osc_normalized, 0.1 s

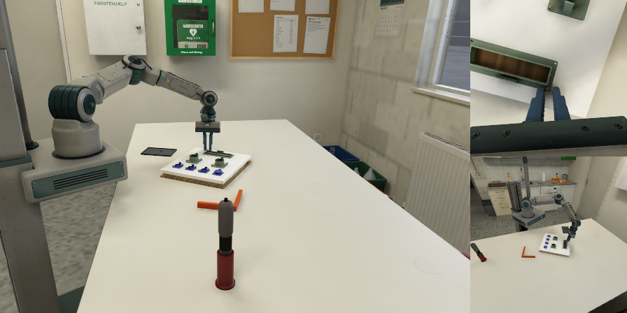R 637 76 47, -13 -14 -98, -75 67 0, 12. Base. Camera -253 -1186 569, 60 72 -34, 77 -64 2

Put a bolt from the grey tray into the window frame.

[-0.003, 0.003, 0.024, 0.007, 0.001, 0.000, 0.78, 0.000, 0.000, 0.000]
